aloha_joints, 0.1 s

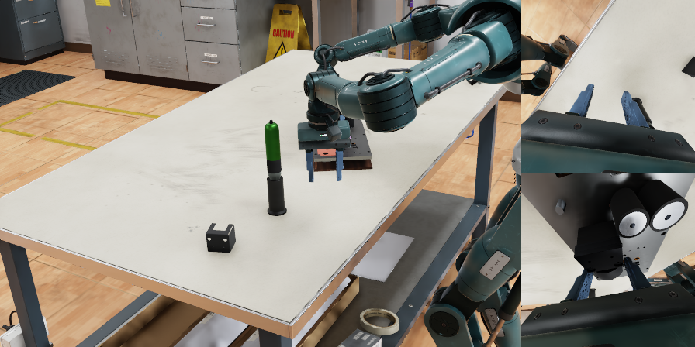R joints 71 10 -89 31 -65 80 74, 558 -74 74, -27 47 -84, -86 -51 0, 57. L joints 63 74 -78 118 -104 81 -16, 368 328 132, 0 0 -100, 87 49 -1, 50. Torso joints 423. Base. Camera -264 1531 776, 50 -75 -42, -85 -53 -7
[1.091, 1.292, -1.364, 2.061, -1.808, 1.410, -0.281, 0.46, 1.241, 0.169, -1.546, 0.543, -1.143, 1.398, 1.291, 0.51, 0.423, 0.000, 0.000, 0.000]

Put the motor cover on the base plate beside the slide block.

[1.091, 1.292, -1.364, 2.061, -1.808, 1.410, -0.281, 0.46, 1.241, 0.172, -1.546, 0.550, -1.143, 1.396, 1.294, 0.55, 0.423, 0.000, 0.000, 0.000]
